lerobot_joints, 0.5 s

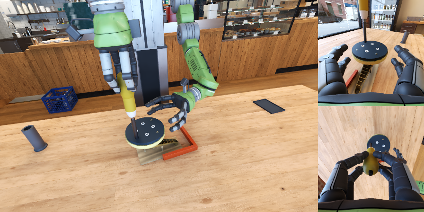R joints -10 30 53 19 47 -128 -117, 633 -94 294, -1 2 -100, -99 12 1, 8, tips 19 -12 144, 18 12 144, -18 11 144, -18 -12 144. L joints 2 -1 24 39 119 -73 -8, 555 -10 134, 49 -86 -11, -87 -50 0, 110, tips 19 63 147, 18 -63 147, -18 -62 147, -18 62 147. Torso joints 819. Base. Camera 971 -53 437, -84 8 -53, 14 99 -7
{"right_j1.pos": -10.1, "right_j2.pos": 30.3, "right_j3.pos": 53.2, "right_j4.pos": 18.8, "right_j5.pos": 46.9, "right_j6.pos": -128.1, "right_j7.pos": -116.6, "right_grip.pos": 6, "right_thumb_x.pos": 18.5, "right_thumb_y.pos": -11.9, "right_thumb_z.pos": 144.5, "right_index_x.pos": 18.4, "right_index_y.pos": 12.1, "right_index_z.pos": 143.6, "right_middle_x.pos": -18.4, "right_middle_y.pos": 11.4, "right_middle_z.pos": 144.1, "right_ring_x.pos": -18.4, "right_ring_y.pos": -11.9, "right_ring_z.pos": 144.0, "left_j1.pos": 1.7, "left_j2.pos": -0.8, "left_j3.pos": 24.2, "left_j4.pos": 38.8, "left_j5.pos": 118.8, "left_j6.pos": -73.2, "left_j7.pos": -8.1, "left_grip.pos": 87, "left_thumb_x.pos": 18.5, "left_thumb_y.pos": 62.8, "left_thumb_z.pos": 146.7, "left_index_x.pos": 18.4, "left_index_y.pos": -62.7, "left_index_z.pos": 146.8, "left_middle_x.pos": -18.4, "left_middle_y.pos": -62.5, "left_middle_z.pos": 147.1, "left_ring_x.pos": -18.4, "left_ring_y.pos": 62.4, "left_ring_z.pos": 146.8, "t1.pos": 818.5, "forward.pos": 0.0, "left.pos": 0.0, "turn_left.pos": 0.0}

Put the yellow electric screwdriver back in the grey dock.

{"right_j1.pos": -10.1, "right_j2.pos": 30.2, "right_j3.pos": 55.3, "right_j4.pos": 15.0, "right_j5.pos": 45.1, "right_j6.pos": -125.3, "right_j7.pos": -118.4, "right_grip.pos": 0, "right_thumb_x.pos": 18.5, "right_thumb_y.pos": 1.1, "right_thumb_z.pos": 138.5, "right_index_x.pos": 18.4, "right_index_y.pos": -7.9, "right_index_z.pos": 134.6, "right_middle_x.pos": -10.4, "right_middle_y.pos": -8.6, "right_middle_z.pos": 134.1, "right_ring_x.pos": -18.4, "right_ring_y.pos": 8.1, "right_ring_z.pos": 133.9, "left_j1.pos": 1.7, "left_j2.pos": -0.6, "left_j3.pos": 23.1, "left_j4.pos": 40.3, "left_j5.pos": 118.3, "left_j6.pos": -73.0, "left_j7.pos": -7.3, "left_grip.pos": 87, "left_thumb_x.pos": 18.5, "left_thumb_y.pos": 62.9, "left_thumb_z.pos": 146.7, "left_index_x.pos": 18.4, "left_index_y.pos": -63.3, "left_index_z.pos": 146.9, "left_middle_x.pos": -18.4, "left_middle_y.pos": -62.8, "left_middle_z.pos": 147.0, "left_ring_x.pos": -18.4, "left_ring_y.pos": 62.8, "left_ring_z.pos": 146.7, "t1.pos": 816.8, "forward.pos": 0.0, "left.pos": -0.1, "turn_left.pos": 0.0}
